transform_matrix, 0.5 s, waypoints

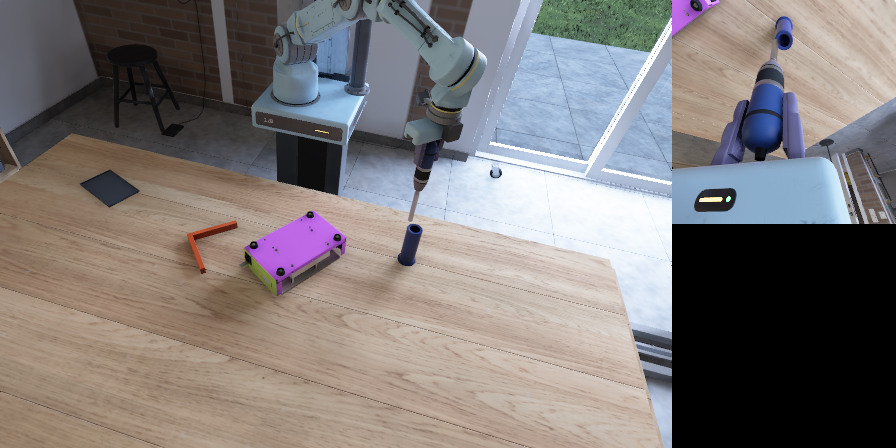R 527 470 324, 0 0 -100, -70 71 0, 34. Base. Camera 1325 432 825, -71 -14 -69, -26 96 7
matrix: -0.712 -0.702 -0.002 0.527 -0.702 0.712 -0.003 0.470 0.003 0.000 -1.000 0.324; gripper: 0.034
base: 0.000 0.000 0.000

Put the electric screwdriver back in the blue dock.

matrix: -0.711 -0.703 -0.001 0.523 -0.703 0.711 -0.002 0.485 0.002 0.000 -1.000 0.241; gripper: 0.000
